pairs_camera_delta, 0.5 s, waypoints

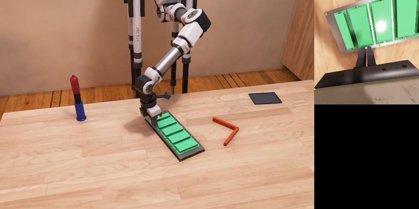R -12 85 1319, 17 73 66, 49 52 -70, 6. Base. Camera 894, 0 -81 -59

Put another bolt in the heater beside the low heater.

position x=+1 y=+10 z=+10 grip=-6
